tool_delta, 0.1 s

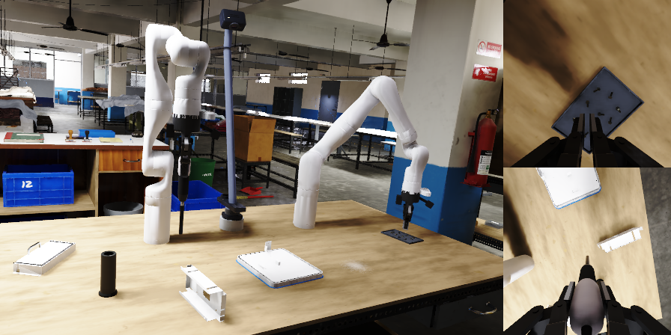R -172 213 1116, 0 100 0, 20 0 -98, 34. L 709 493 1687, 0 100 0, -27 0 -96, 7. Camera 551, 1 18 98, 100 -8 0

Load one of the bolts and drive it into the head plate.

R549481499500500503466 L500500500500500500502
